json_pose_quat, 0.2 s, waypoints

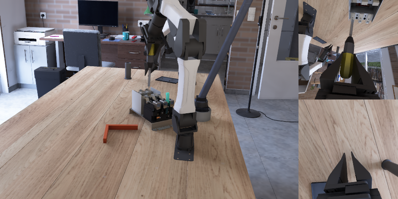R 315 -467 828, 20 32 -93, 97 -16 15, 17. L 233 -1 1048, 32 -54 -78, 87 50 0, 30. Camera 65 1336 1302, 12 -94 -33, -99 -14 3
{"right": {"position": [0.315, -0.467, 0.828], "rotation": [0.057, -0.740, -0.645, -0.184], "gripper": 0.017}, "left": {"position": [0.233, -0.001, 1.048], "rotation": [0.291, 0.471, 0.816, -0.165], "gripper": 0.030}}

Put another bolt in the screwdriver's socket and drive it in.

{"right": {"position": [0.290, -0.502, 0.823], "rotation": [0.032, -0.768, -0.624, -0.143]}, "left": {"gripper": 0.020}}
